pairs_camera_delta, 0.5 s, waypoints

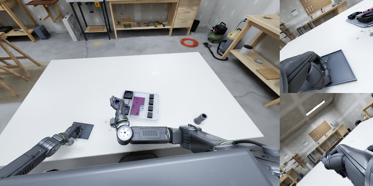R -157 35 533, -82 -41 39, 56 -70 45, 0, tips 30 55 86, 17 32 58, 5 29 59, -7 24 58, -18 23 57. L -388 265 664, 24 54 81, 16 80 -58, 0, tips 15 -33 89, 16 -45 90, 6 -37 57, -8 -33 51, -18 -33 46. Base. Head -6 54. Camera 1453, 0 -59 -81

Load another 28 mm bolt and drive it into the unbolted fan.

R: position x=+0 y=+0 z=+0 rotation rx=-0.1 ry=+0.2 rz=-0.1 thumb thumb_x=-1 thumb_y=+3 thumb_z=-2 index index_x=+0 index_y=+6 index_z=-11 middle middle_x=+0 middle_y=+9 middle_z=-16 ring ring_x=-2 ring_y=+11 ring_z=-14 little little_x=-1 little_y=+11 little_z=-21 | L: position x=+0 y=+1 z=+1 rotation rx=-0.1 ry=+0.0 rz=-0.1 thumb thumb_x=+0 thumb_y=-2 thumb_z=+0 index index_x=+0 index_y=+2 index_z=+0 middle middle_x=+0 middle_y=+0 middle_z=-2 ring ring_x=-1 ring_y=-2 ring_z=-3 little little_x=+0 little_y=-1 little_z=-2 | base forward=+0 left=+0 turn_left=+0.0 | head pan=+0.0 tilt=+0.1
